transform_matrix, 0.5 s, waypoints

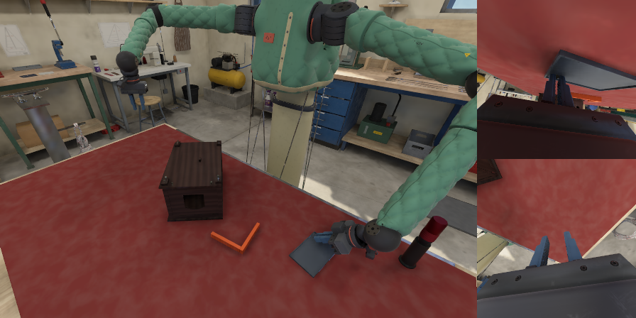R 675 -434 1043, 0 0 -100, 70 -71 0, 30. L 591 518 779, -1 -71 -70, 100 -1 0, 6. Base. Camera 1141 603 1434, -63 -53 -56, -65 76 1
right matrix: 0.709 0.705 0.000 0.675 0.705 -0.709 0.000 -0.434 0.000 0.000 -1.000 1.043; gripper: 0.030
left matrix: 0.008 1.000 -0.009 0.591 0.705 -0.012 -0.709 0.518 -0.709 0.000 -0.705 0.779; gripper: 0.006
base: 0.000 0.000 0.000

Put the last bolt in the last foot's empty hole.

right matrix: 0.709 0.705 0.000 0.676 0.705 -0.709 0.000 -0.433 0.000 0.000 -1.000 1.042
left matrix: 0.036 0.999 0.007 0.589 0.725 -0.021 -0.689 0.508 -0.688 0.030 -0.725 0.798; gripper: 0.000
